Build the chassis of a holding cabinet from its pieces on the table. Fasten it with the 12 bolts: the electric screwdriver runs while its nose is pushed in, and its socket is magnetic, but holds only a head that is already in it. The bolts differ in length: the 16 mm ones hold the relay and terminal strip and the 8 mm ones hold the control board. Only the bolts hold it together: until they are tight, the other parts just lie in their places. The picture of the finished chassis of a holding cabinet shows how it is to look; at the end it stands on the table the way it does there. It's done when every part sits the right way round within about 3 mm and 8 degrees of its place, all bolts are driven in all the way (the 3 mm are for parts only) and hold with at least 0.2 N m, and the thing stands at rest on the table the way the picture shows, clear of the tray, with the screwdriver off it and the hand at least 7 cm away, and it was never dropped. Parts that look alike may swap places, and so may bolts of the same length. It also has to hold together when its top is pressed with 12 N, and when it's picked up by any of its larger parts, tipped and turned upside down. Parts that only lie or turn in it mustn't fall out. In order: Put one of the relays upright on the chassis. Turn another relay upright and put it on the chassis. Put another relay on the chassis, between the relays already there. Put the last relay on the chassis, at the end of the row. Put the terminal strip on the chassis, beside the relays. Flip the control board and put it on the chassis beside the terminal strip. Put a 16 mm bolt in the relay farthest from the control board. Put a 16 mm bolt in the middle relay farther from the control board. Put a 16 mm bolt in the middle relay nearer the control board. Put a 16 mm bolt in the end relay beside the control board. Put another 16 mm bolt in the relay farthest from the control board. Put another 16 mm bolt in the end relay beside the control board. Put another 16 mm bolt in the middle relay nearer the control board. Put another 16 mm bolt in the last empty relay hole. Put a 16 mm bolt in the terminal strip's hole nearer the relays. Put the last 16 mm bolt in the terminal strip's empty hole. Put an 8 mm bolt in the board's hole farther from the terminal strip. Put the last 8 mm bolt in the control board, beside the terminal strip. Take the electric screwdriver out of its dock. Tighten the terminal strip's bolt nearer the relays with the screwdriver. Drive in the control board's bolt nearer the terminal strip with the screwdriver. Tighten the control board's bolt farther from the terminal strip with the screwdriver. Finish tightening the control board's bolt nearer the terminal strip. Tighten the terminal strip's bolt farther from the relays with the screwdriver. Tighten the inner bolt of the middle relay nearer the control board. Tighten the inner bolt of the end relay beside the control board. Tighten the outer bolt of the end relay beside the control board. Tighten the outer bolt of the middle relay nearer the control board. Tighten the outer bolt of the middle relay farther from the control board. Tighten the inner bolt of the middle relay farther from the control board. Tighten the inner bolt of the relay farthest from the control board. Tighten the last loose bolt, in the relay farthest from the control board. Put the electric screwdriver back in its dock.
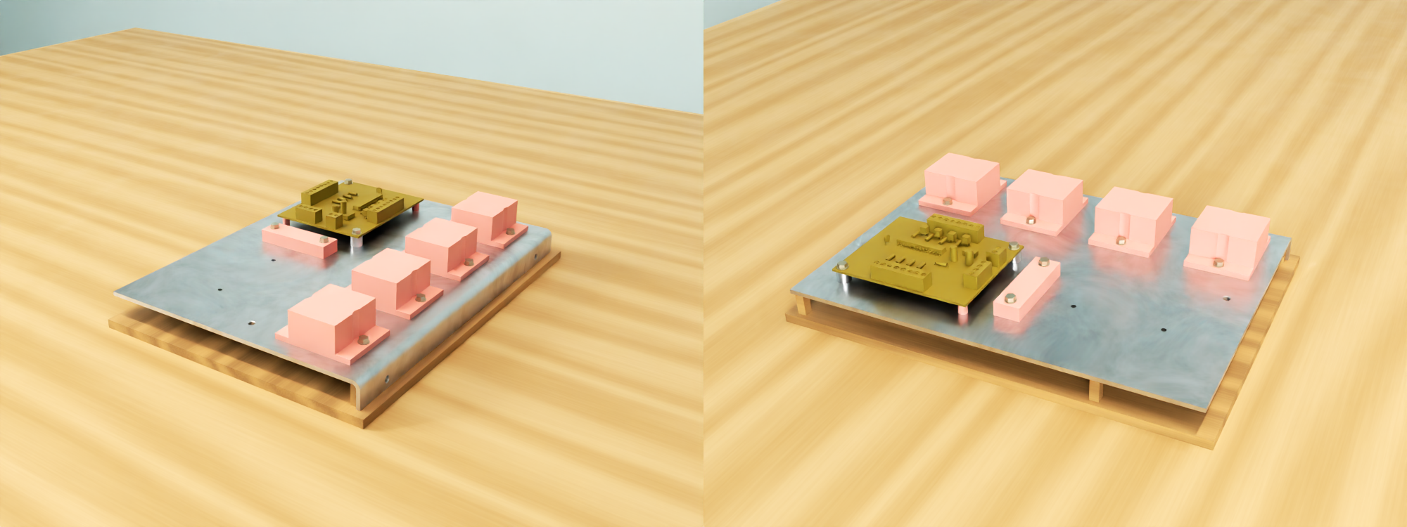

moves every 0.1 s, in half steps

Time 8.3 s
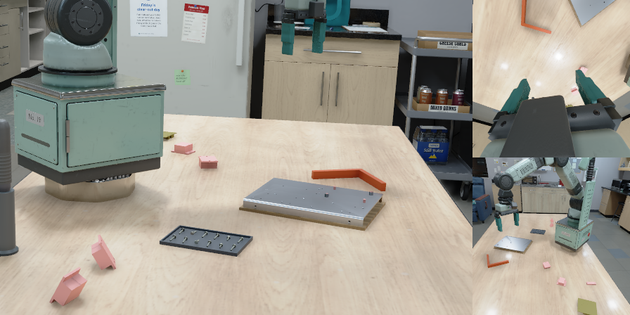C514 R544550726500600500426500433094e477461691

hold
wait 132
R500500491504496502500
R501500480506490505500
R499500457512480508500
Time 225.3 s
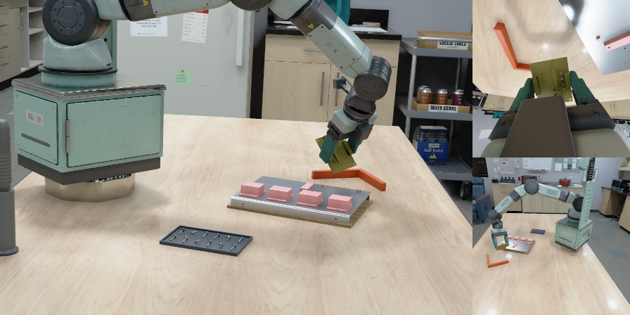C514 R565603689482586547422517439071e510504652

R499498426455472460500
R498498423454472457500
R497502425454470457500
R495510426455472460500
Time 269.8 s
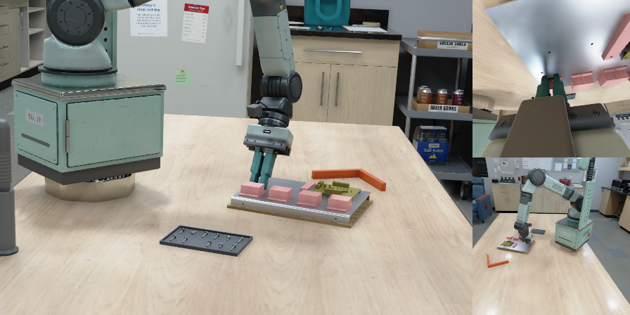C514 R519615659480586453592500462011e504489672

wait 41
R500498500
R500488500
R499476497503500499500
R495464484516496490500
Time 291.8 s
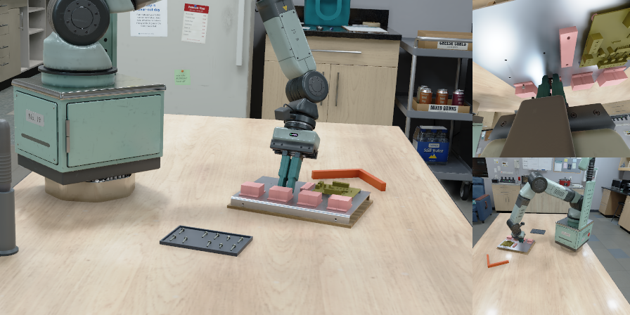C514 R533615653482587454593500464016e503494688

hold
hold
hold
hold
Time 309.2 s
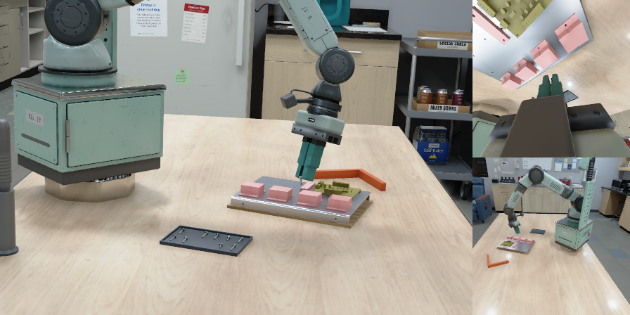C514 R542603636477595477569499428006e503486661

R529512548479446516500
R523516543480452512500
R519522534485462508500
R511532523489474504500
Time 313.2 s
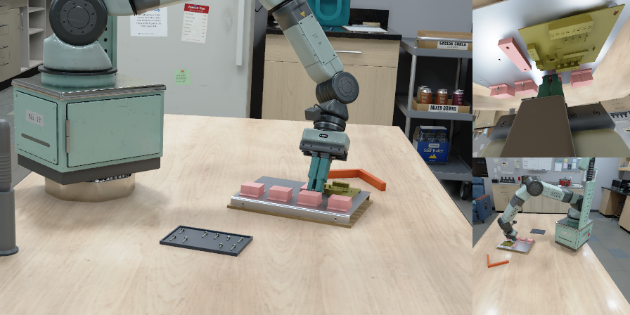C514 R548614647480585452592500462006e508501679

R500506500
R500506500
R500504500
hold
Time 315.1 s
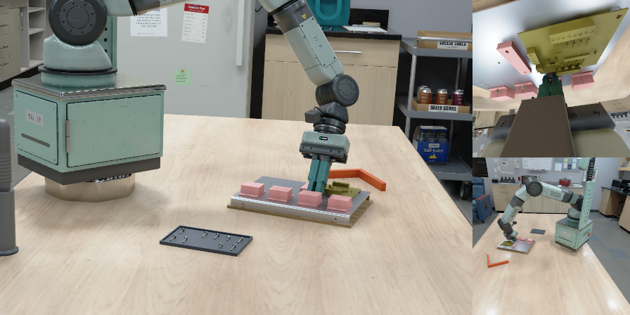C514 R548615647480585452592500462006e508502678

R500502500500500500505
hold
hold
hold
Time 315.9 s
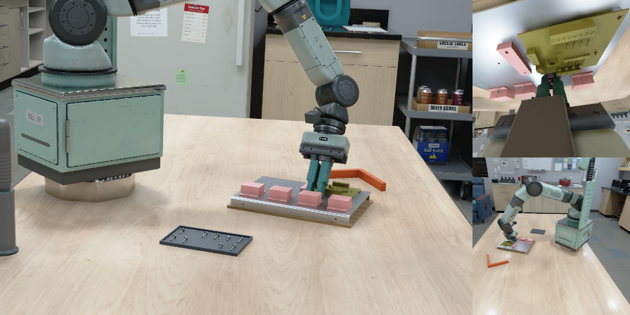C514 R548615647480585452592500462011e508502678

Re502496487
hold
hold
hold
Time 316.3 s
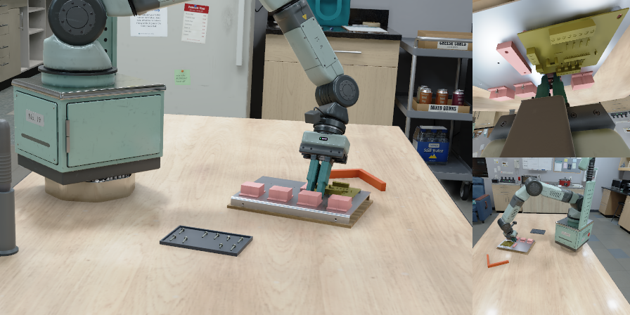C514 R548615647480585452592500462011e509502676

hold
hold
hold
hold
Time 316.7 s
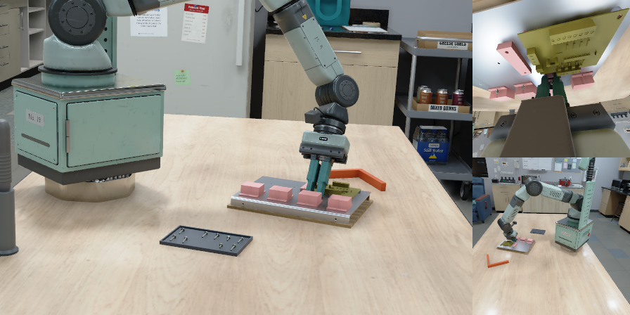C514 R548615647480585452592500462011e509502676

hold
hold
hold
hold
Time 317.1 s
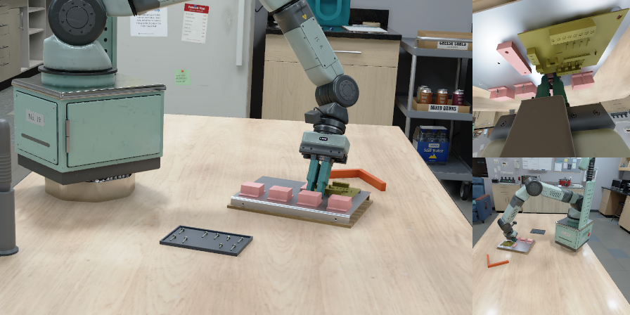C514 R548615647480585452592500462011e509502676

hold
hold
hold
hold
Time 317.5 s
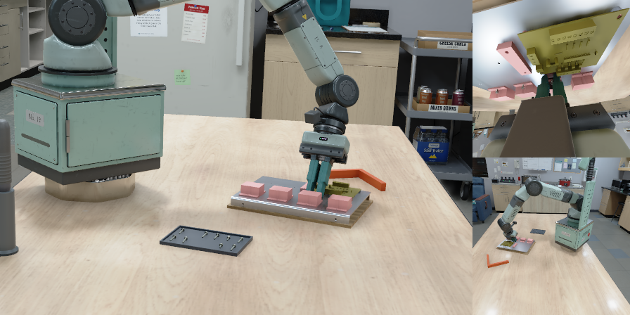C514 R548615647480585452592500462011e509502676

hold
hold
hold
hold
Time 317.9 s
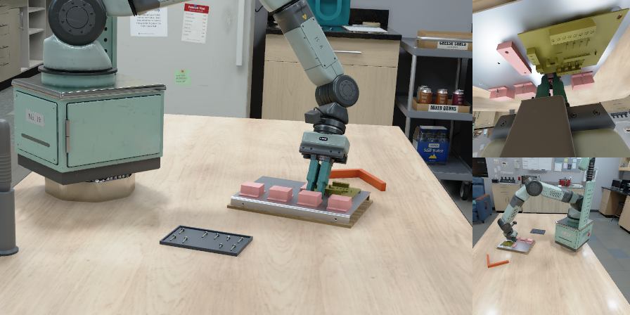C514 R548615647480585452592500462011e509502676

hold
hold
hold
hold
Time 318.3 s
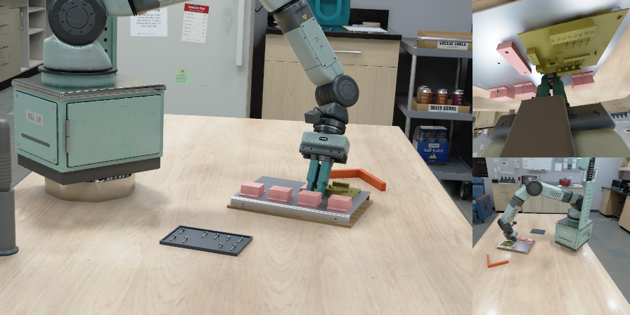C514 R548615647480585452592500462011e509502676

hold
hold
hold
hold
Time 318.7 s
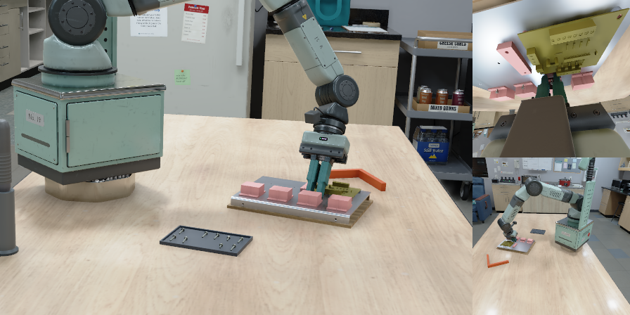C514 R548615647480585452592500462011e509502676

hold
hold
hold
hold
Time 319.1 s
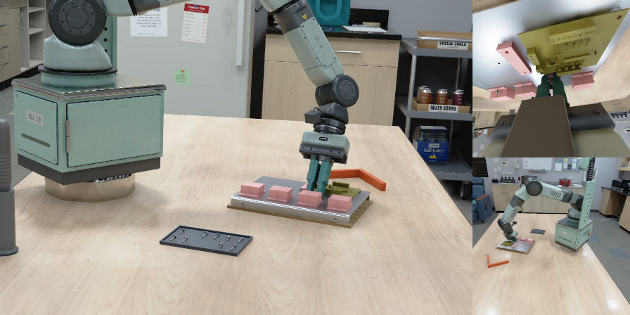C514 R548615647480585452592500462011e509502676

hold
hold
hold
hold
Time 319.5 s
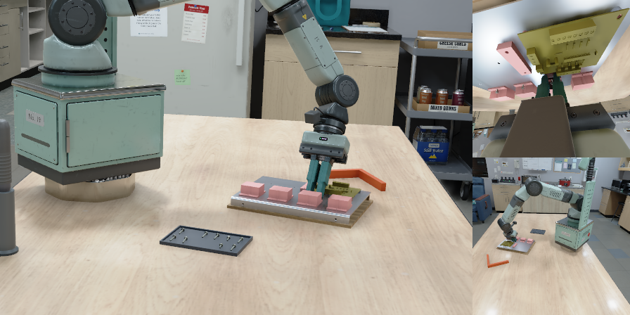C514 R548615647480585452592500462011e509502676

hold
hold
hold
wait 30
R500492500
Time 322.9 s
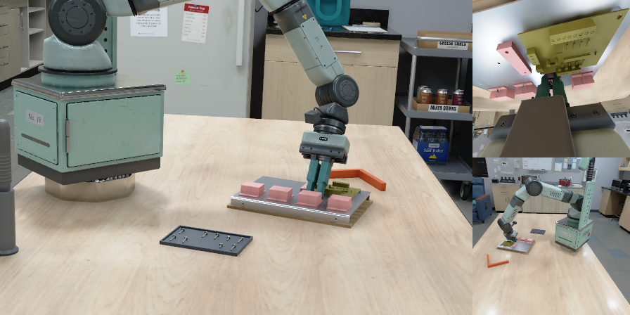C514 R548615647480585452592500462011e509502676

R499480497
R493466487507510495500
R482454473515522487500
R469460460521538479500
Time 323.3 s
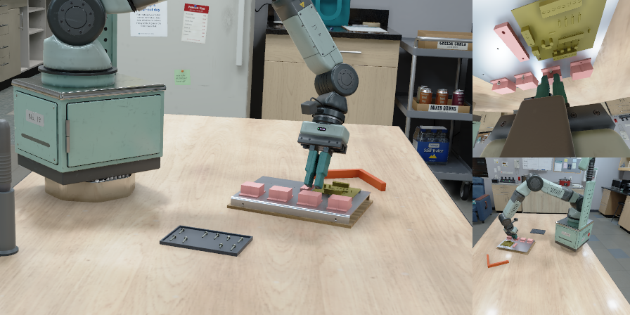C514 R546608644481589458589498455011e506493671

R459474453526552475500
R454486448525560472500
R457492447522562471500
R456498444520564470500
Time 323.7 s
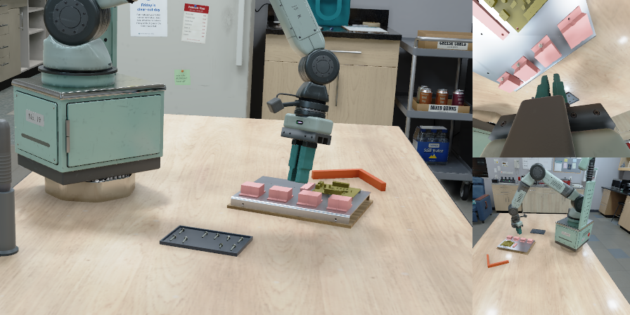C514 R537605633488598482560493421011e499480654

R458500450516562472500
R458500450511562474500
R457500452506564474500
R453500452505568473500
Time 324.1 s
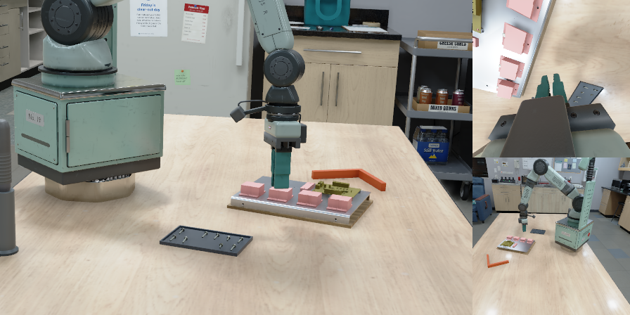C514 R527605622504600492515492401011e492473641

R450502457502566474500
R452502458499566475500
R451502455496566478500
R453498456491566478500
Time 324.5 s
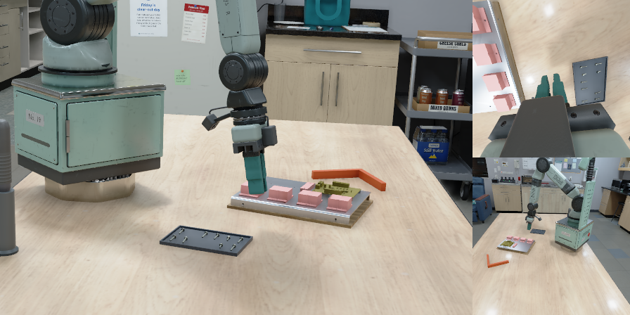C514 R516605612518597486463493407011e486470634

R450498457488568479500
R452498458485566481500
R453500461482566482500e513510509
R454500463479564483500
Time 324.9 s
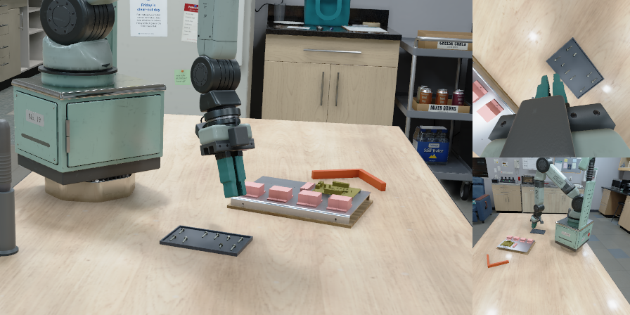C514 R506605603520592465421494439011e487470634

R454502463476564486500
R451502464471564487500
R450502466467562490500
R451508469466558492500
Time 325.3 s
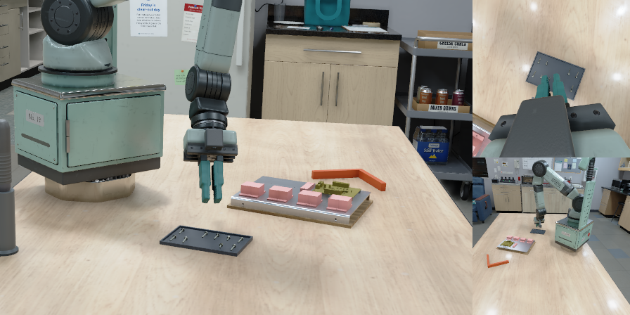C514 R494605595505580440401495485011e495477641

R453516470465556494500
R457524474468548497500
R468534479473538500500
R481536488482524500500
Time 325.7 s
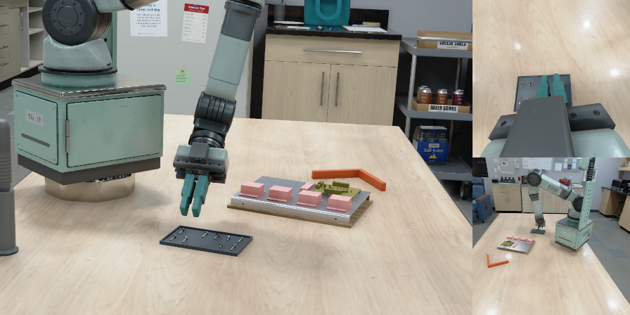C514 R485610589482564425402499522011e505493647

R493532496
R498520499
hold
hold
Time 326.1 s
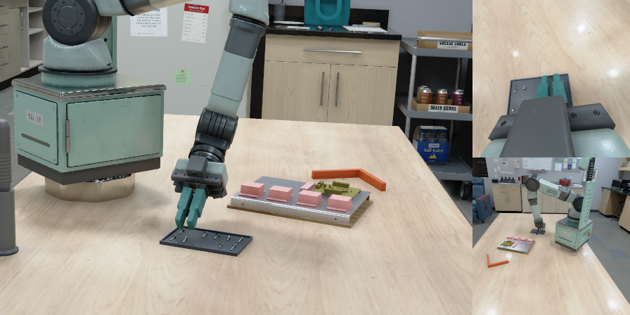C514 R484614589480561424403500526011e507499647

R502500501
hold
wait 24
R500504500
R500512500
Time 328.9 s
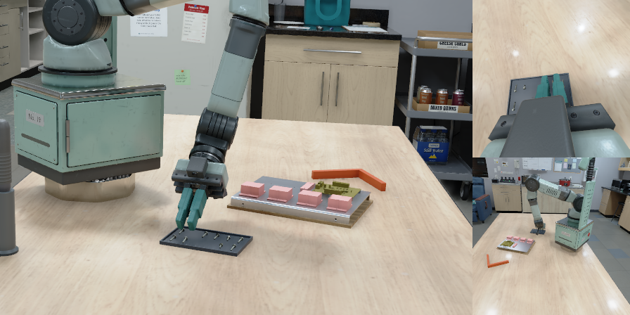C514 R484615589480561424403500526011e508499647

R501520498
R501522498
R500520500
R500512500
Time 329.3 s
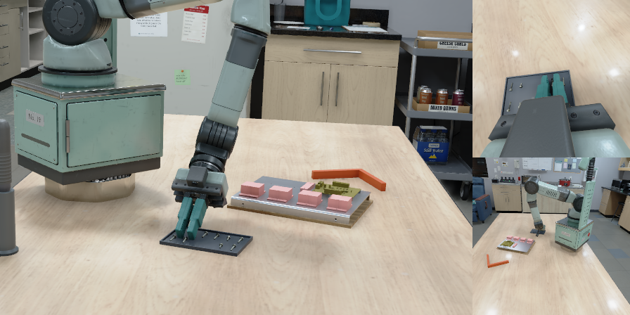C514 R484620589480561424403500526011e509504647

R500504500500502500489
R499502502
hold
hold
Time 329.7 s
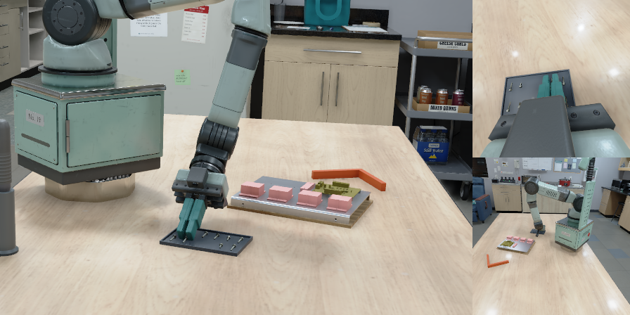C514 R484620589479561424404500527006e509504647

R500502500
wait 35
R500492500
R500480500503498499500
R512462504509488500500
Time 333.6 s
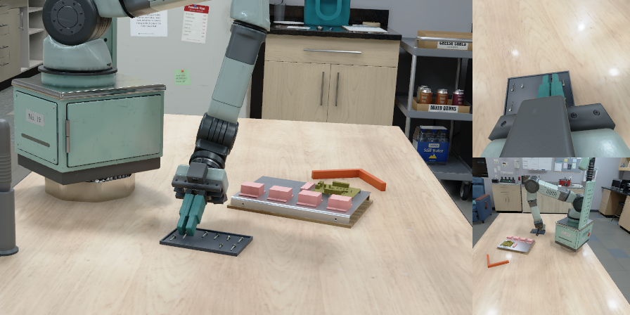C514 R485617589480563425403500525006e508502647

R527446509519478503500
R540444513530464504500
R550454521538452505500
R555466528538446508500
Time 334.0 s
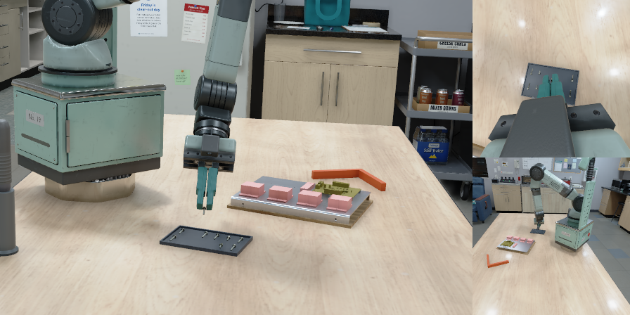C514 R494606593499579438400494493006e499482644

R557476529535442511500
R557488529532440512500
R556496530529438513500
R556498530525438513500
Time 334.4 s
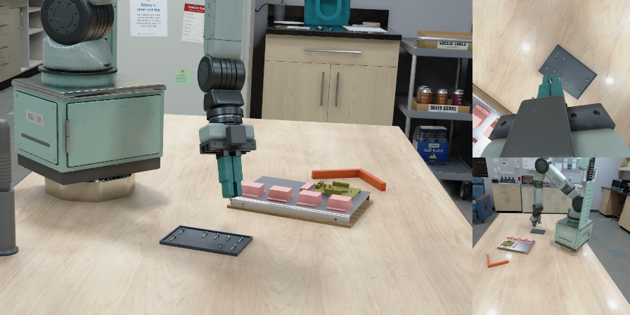C514 R507603599514591462415492448006e489471638

R555498528524438514500
R557498529521434517500
R556500530516434517500
R556500535513436518500
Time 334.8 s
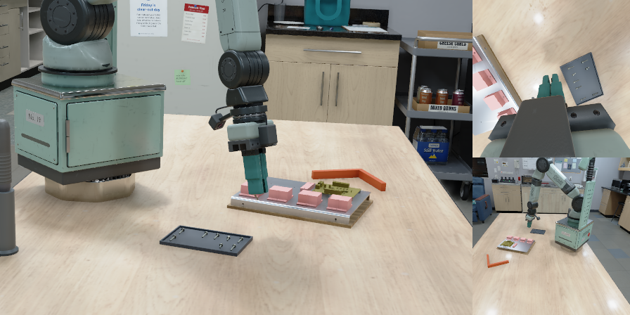C514 R519603606516597483452493413006e487469635

R555500537511434519500
R555500537506436519500
R557500538504434520500
R556500539501434521500
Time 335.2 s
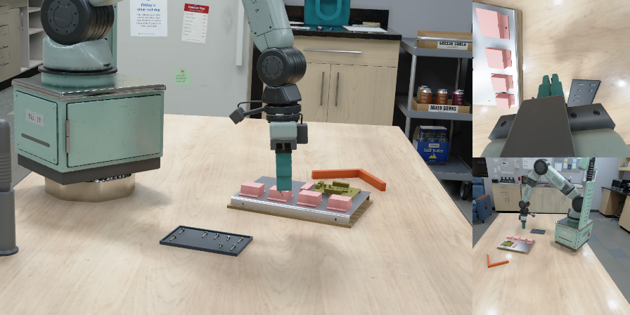C514 R531603614506600494501494400006e491473638

R554500543498436521500
R555500546495436522500
R554502547491436522500
R556502548487438522500e537542564
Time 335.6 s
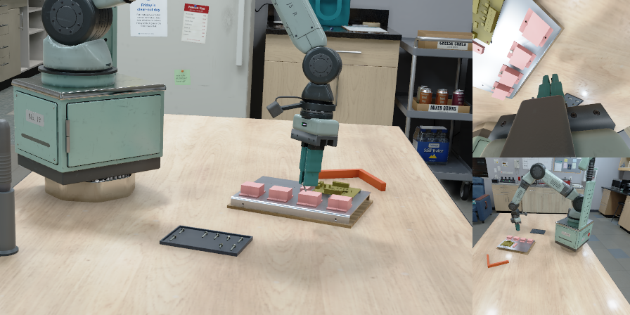C514 R544603624492599489550494413006e498480646

R558500549484438523500
R557502551480440526500
R558506554476442526500
R553512551475450523500
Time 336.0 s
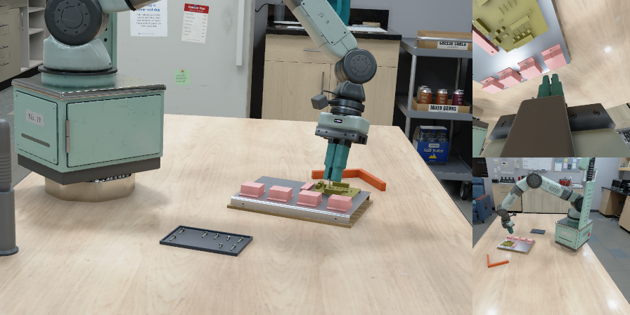C514 R557604635483593468583496445006e506492661

R545520545476458521500
R532528534481470515500
R520532519489482508500
R510532507
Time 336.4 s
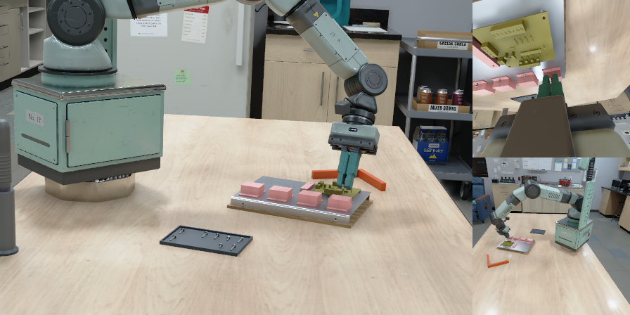C514 R563610641481586453593500463006e510506671

R502526501
R500518500
R502510501
hold
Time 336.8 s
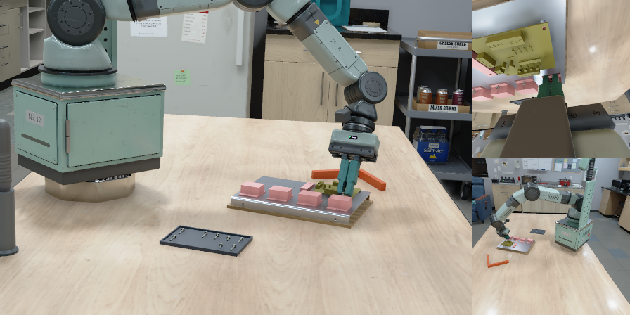C514 R563613641481586453593500463006e511510672

hold
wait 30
R499502497
R497502496
R497504496
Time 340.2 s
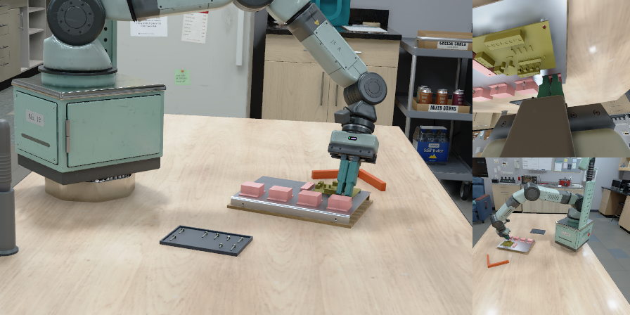C514 R563613641481587454593500462006e511510671

R500504500501500498500
R500506500
R500506500
R500506500
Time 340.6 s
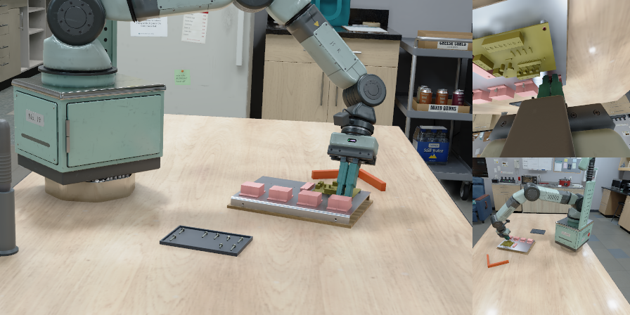C514 R563615641482587454593500462006e511510671

hold
hold
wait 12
R500502500
hold
